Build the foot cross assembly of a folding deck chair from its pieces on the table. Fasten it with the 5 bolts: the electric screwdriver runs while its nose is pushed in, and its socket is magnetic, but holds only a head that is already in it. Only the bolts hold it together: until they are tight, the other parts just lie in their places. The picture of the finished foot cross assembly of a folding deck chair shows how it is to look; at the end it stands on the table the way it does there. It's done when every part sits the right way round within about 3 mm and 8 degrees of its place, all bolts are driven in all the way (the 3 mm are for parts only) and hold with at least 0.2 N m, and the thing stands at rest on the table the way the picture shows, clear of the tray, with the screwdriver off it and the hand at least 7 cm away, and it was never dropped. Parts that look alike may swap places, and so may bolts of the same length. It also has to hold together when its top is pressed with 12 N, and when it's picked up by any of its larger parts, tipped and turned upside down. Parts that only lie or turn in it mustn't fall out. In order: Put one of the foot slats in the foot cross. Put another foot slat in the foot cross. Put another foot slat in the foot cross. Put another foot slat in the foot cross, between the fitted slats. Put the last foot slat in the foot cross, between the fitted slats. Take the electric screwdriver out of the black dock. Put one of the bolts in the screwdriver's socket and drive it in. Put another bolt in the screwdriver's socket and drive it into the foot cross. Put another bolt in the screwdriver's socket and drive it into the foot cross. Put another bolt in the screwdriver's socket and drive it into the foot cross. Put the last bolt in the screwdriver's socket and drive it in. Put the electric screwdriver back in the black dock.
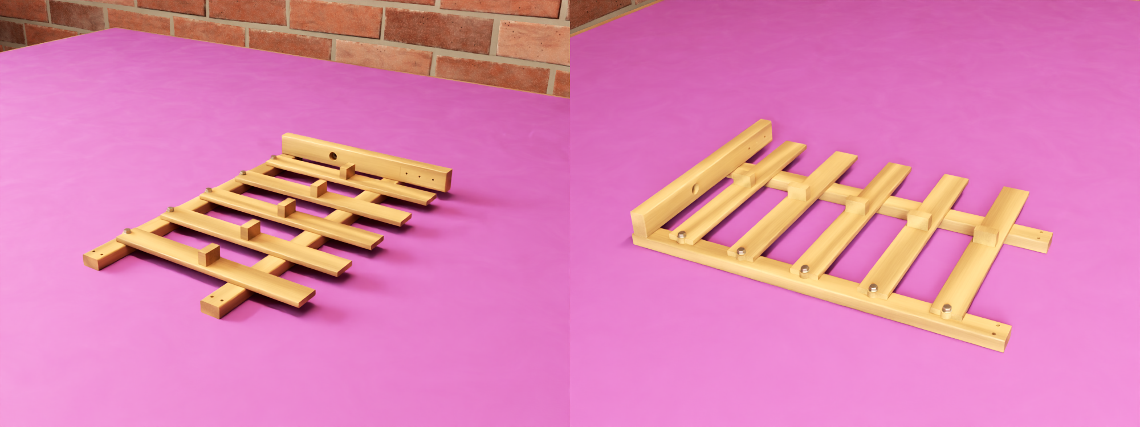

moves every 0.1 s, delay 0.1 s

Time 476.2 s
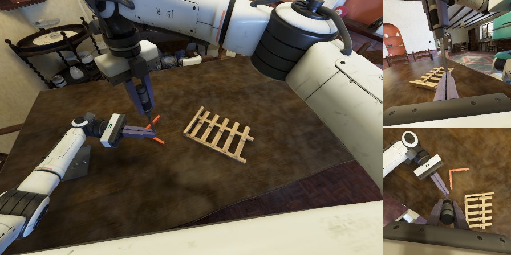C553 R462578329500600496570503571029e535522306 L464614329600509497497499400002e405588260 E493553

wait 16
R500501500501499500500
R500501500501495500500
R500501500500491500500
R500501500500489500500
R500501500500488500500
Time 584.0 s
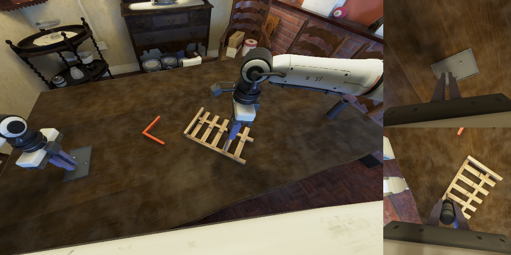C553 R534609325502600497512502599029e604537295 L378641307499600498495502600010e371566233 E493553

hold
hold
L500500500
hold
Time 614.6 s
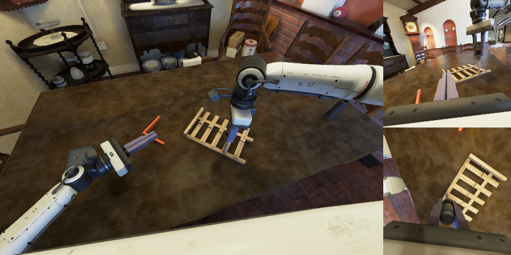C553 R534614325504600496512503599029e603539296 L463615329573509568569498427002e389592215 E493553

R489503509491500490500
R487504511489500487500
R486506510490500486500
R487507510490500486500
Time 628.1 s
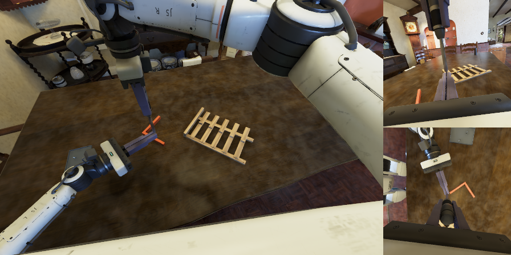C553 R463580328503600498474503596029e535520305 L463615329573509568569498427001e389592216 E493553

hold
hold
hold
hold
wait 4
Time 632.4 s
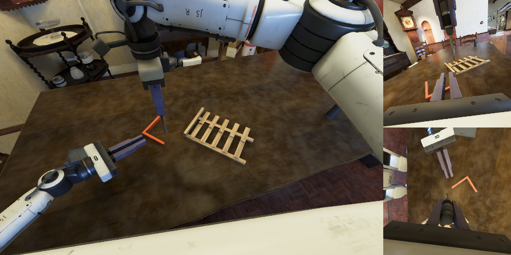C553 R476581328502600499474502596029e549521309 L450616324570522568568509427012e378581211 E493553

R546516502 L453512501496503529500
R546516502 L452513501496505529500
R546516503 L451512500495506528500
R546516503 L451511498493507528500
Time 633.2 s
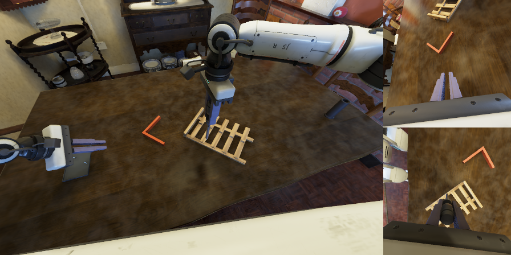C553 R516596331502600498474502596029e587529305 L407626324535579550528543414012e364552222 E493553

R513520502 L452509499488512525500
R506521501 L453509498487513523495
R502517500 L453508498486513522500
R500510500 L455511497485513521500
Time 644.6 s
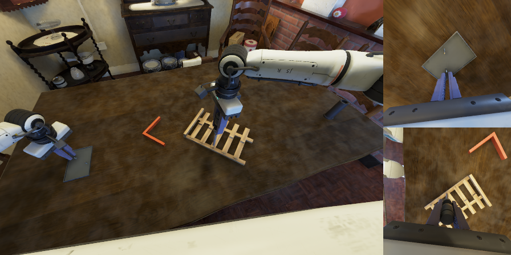C553 R523610331503600498474503596029e592535303 L366645322483598508470503404010e372563244 E493553

L500506500500499501500
R500502500 L499504500
R499503500 L500503500
R499504500 L501503500
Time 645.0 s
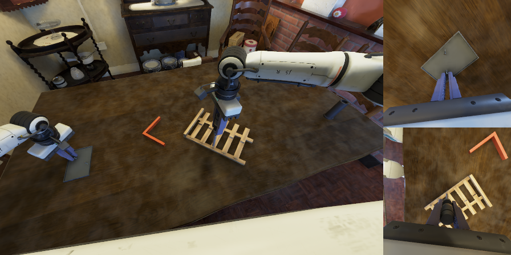C553 R523611331503600498474503596029e592536303 L366647322482598508471502404010e373564245 E493553

R500504500
hold
hold
L501502500500500499490
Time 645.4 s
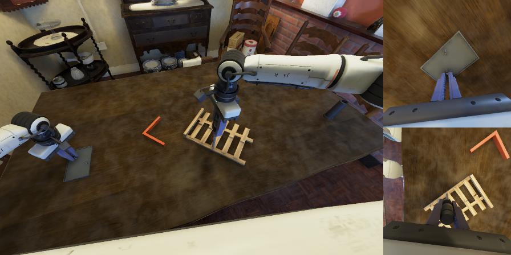C553 R523613331503600498474503596029e592537303 L366648322482598508471502404010e373564245 E493553

hold
hold
hold
hold
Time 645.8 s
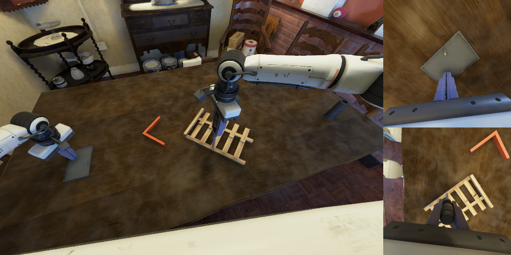C553 R523613331503600498474503596029e592537303 L366648322483598508471503404002e373564245 E493553

hold
hold
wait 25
R500502500 L500496500
R500505500 L501487500
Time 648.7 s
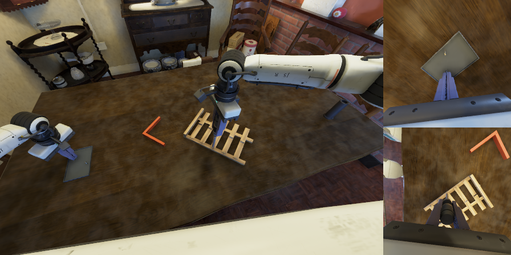C553 R523613331503600498474502596029e592537303 L366648322483598508471502404002e373564245 E493553

R500505499 L504475500501500499500
R500504499 L509468500502498496500
R500506500 L524472502504495490500
R500507500 L541480505508492484500
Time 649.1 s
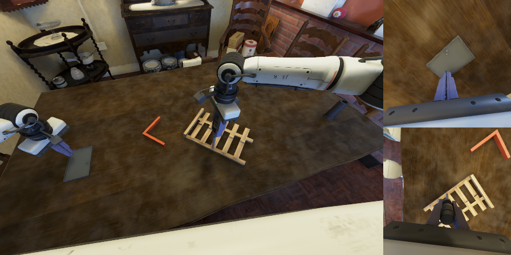C553 R523614331503600498474502596029e592537303 L369636322487599510474507404002e371560243 E493553

L551487505509490480500
R500505499 L554491505508490477500
L555492505507490476500
R500505500500500500500 L555492505507490476500
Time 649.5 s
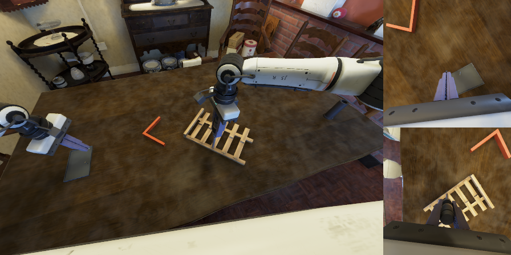C552 R523615331503600498474502596029e592538303 L392631324515596523493524403002e369559237 E493553

R500505500 L554491505506490475500
R500505500 L554489506505490475500
L554489506504491475500
R500506500 L554490505503492474500
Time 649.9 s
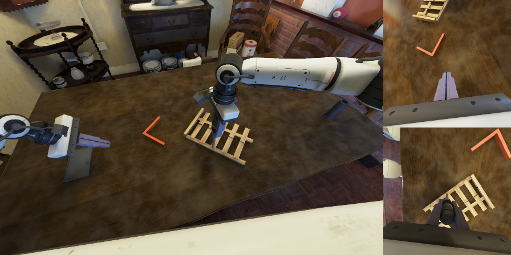C553 R522615331504600498474503596029e591538303 L416626326544583535518530406002e368561232 E493553

L553490504501493474500
L553490504501493475500
L553490505500494475500
L551489505500495474500
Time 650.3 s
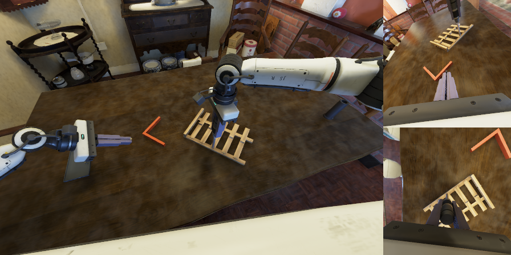C553 R522615331504600498474503596029e591538303 L439622327568560542539520410002e371568230 E493553

L546489504499497476500
L539490503499498480500
R500506499 L530492503499498485500
L521495502499499489500
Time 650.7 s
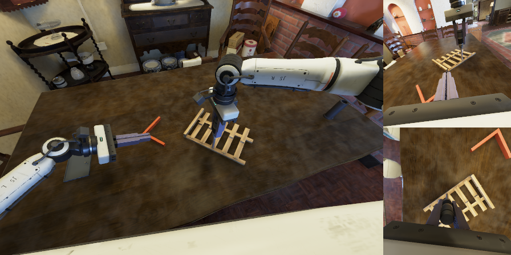C553 R522615331504600498474503596029e591538303 L458617329582535545547503412002e378580230 E493553

L512498501499500494500
R501505500 L505499501500500498500
hold
R500506500
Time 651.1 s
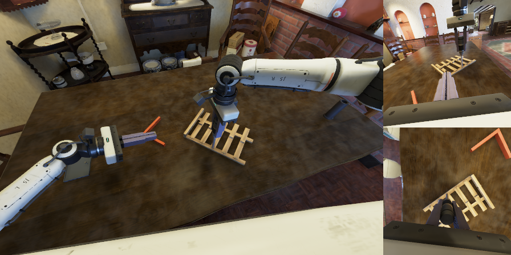C553 R523615331503600498474502596029e591538303 L463616329584529545548499412002e382584230 E493553

R500506500
hold
hold
hold
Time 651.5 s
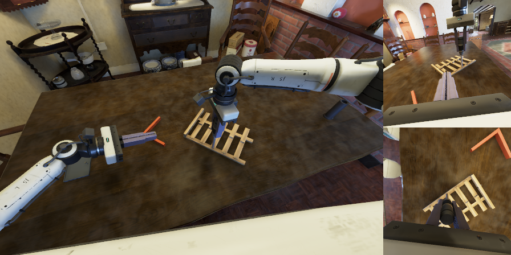C553 R522616331504600498474503596029e591538303 L463616329584529545548499412002e382584230 E493553

hold
hold
hold
hold
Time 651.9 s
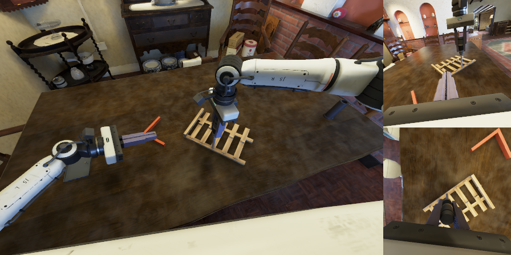C553 R522616331504600498474502596029e591538303 L463616329584529545548499412002e382584230 E493553

hold
hold
hold
hold
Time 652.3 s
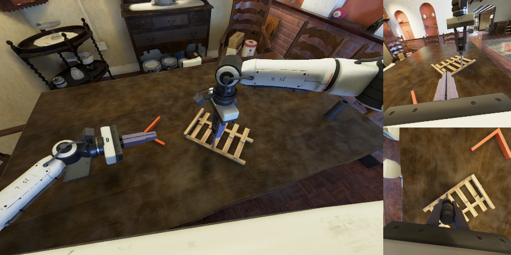C553 R522616331504600498474502596029e591538303 L463616329584529545548499412002e382584230 E493553

hold
R500505500
hold
hold
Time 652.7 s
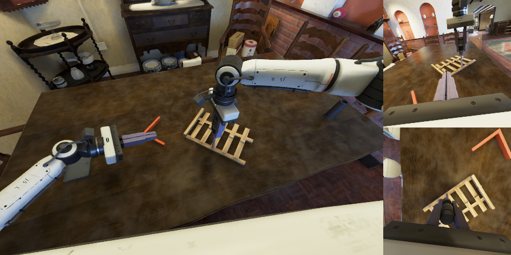C553 R522616331504600498473502596029e591538303 L463616329584529545548499412002e382584230 E493553

hold
hold
R500502500
R500500500
R500500500
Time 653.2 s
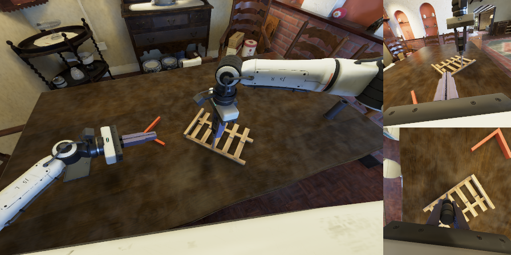C553 R522616331504600498474503596029e591538303 L463616329584529545548499412002e382584230 E493553

hold
hold
hold
hold
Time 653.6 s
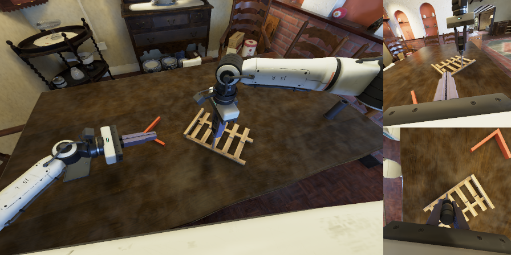C553 R522615331504600498474502596029e591538303 L463616329584529545548499412002e382584230 E493553

hold
hold
hold
hold
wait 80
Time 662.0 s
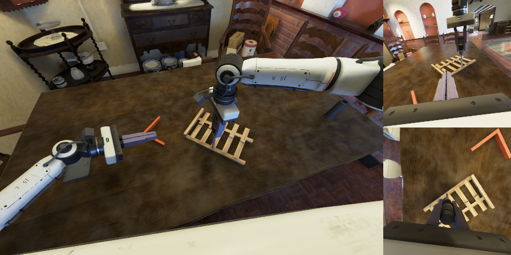C553 R522615331503600498474502596029e591538303 L463616329584529545548499412002e382584230 E493553

hold
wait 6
R501502502498500502500
R503502505496500503500
R505502508491500505500
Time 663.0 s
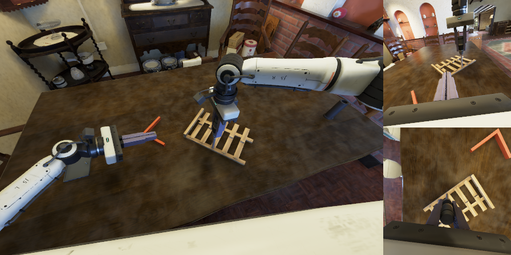C553 R523615331503600497473503596029e592538303 L463616329584529545548499412002e382584230 E493553

R507503512487500507500
R508504514486500508500
R509505514485500509500
R509506514485500508500
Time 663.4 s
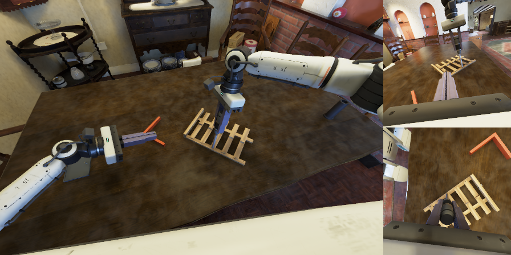C553 R526615336493598479472518594029e591541303 L463616329584529545548499412002e382584230 E493553

R508506514486500507500
R506499511491500505500
R503489508
R500482506 L500500499
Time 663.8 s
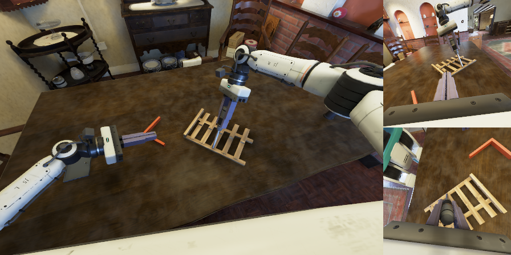C553 R530616342481589459469534589029e582546305 L463616329584529545548499412002e382584230 E493553

R496480505502499499500
R487480501503498499500
R477480496505497499500
R468479493506496499500
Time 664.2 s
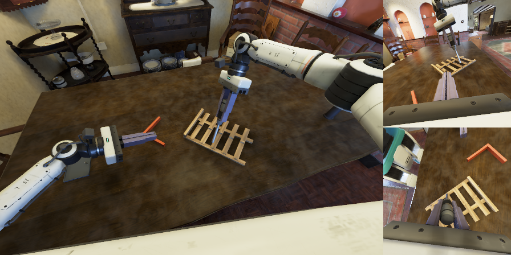C553 R527608344483591462468531589029e581541306 L463616329584529545548499412002e382584230 E493553

R463479491506496499500
R461480490507495498500
R461480490507495498500
R461479490507495498500
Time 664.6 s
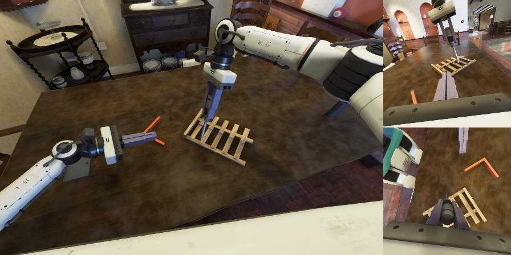C553 R511599340488595471463523590029e576536308 L463616329584529545548499412002e382584230 E493553

R462478490507495498500
R462478490507495498500
R462478490507495498500
R462477490507495498500e468480499
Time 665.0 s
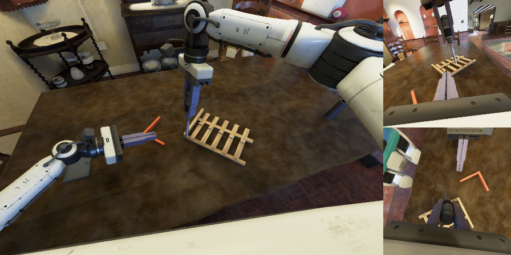C553 R494590336493598481456514589029e565530310 L463616329584529545548499412002e382584230 E493553

R463477490507495498500
R463478490507495497500
R463479490506494497500
R465483490506495498500
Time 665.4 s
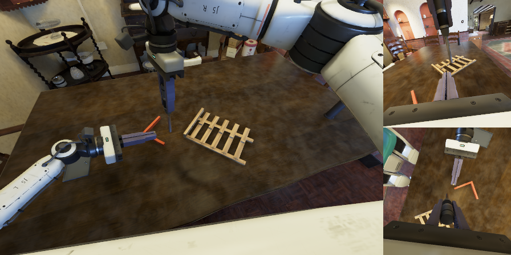C553 R477580331499600491450507586029e549521309 L463615329584529545548499412002e382584230 E493553

R469487491505496498500
R479495494504497499500
R489504498
R496505500501500500500
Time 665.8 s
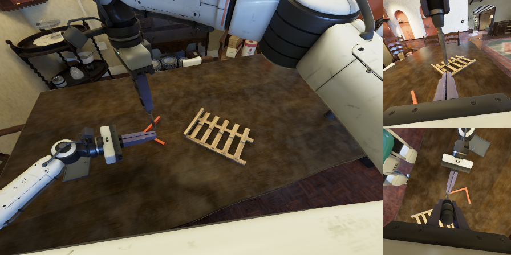C553 R464575327503600499445503583029e536516305 L463615329584529545548499412002e382584230 E493553

hold
hold
hold
hold
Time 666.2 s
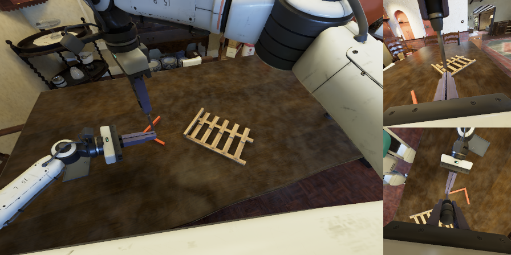C553 R463576327503600500444502583029e534517305 L463615329584529545548499412002e382584230 E493553

hold
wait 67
R500501500500498500500
R500503499500494500500
R500505499500494500500
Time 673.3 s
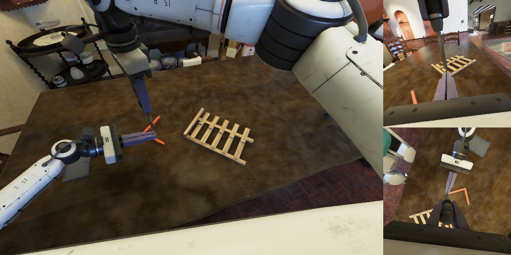C553 R463577327503600500442502582029e534517305 L463615329584529545548499412002e382584230 E493553

R500505500
R500504500 L500499500
R501504500
R501504500
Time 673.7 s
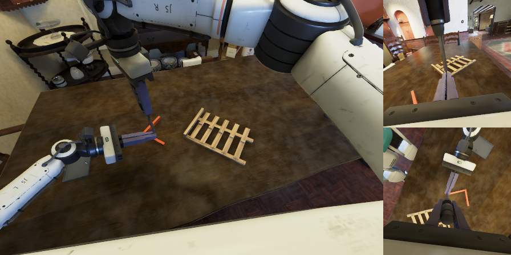C553 R463579327503600500439502579029e535518305 L463615329584529545548499412002e382584230 E493553

R501503500
R500502500500497500500 L500500500
R500501500500492499500
hold
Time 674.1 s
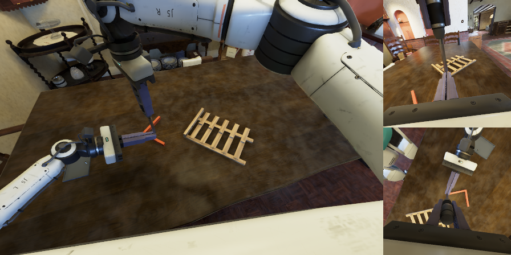C553 R464580327503600500436502577029e535519305 L463615329584529545548499412001e382584230 E493553

R500500499500503500500
R501499500500510500500
R501499500500512500500
hold
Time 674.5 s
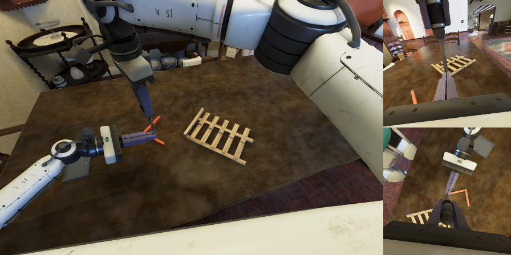C553 R463580327503600500441502581029e535519305 L463615329584529545548499412001e382584230 E493553

R500500500500498500500
R500500500500495500500
hold
R500500499500499499500
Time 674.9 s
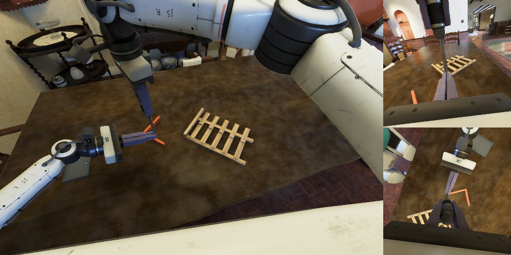C553 R463580327503600500441502581029e535519305 L463615329584529545548499412002e382584230 E493553

hold
hold
R500500500499500500500
hold
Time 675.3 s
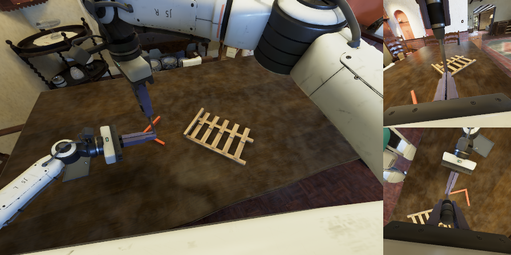C553 R463580327503600500441502580029e535519305 L463615329584529545548499412002e382584230 E493553

hold
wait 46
L500500500500500500514
L500500500500500500510
hold
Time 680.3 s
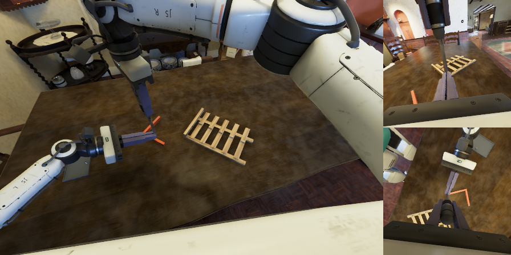C553 R463580327504600500441502580029e535519305 L463615329584529545547499412002e382584230 E493553

hold
hold
hold
R502497500 L497499498
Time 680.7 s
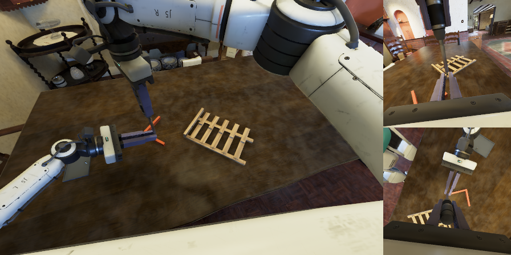C553 R463581327504600499441503580029e534519305 L463615329584529545548499412012e382584230 E493553

R507494501 L490498496
R514495503 L482497493496498500500
R525504504 L473499491487495500500
R535513506 L468502491480493500500
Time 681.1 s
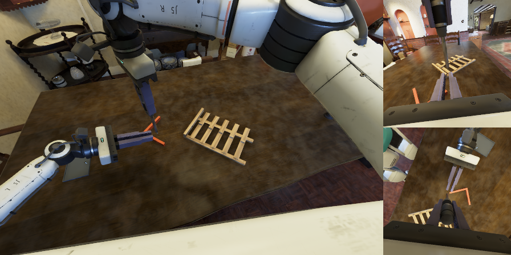C553 R467579328503600499441503580029e538519306 L458615327584530546549497413012e379581228 E493553

R542517508 L469505493475491500500
R544518509 L471508494473489500500
R544519508 L472509495473487501500
R544519508 L473509495473486501500
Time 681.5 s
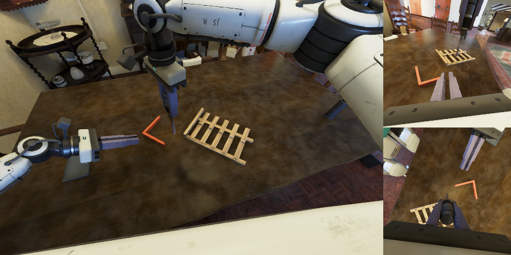C553 R484586331503600500441502580029e556522309 L445616324577547543560468427012e371569226 E493553

R544520509 L473508496474485501500
R541520509 L472509496475483502500
R534520507 L473508497475482503500
R525520505 L473507497476481503500
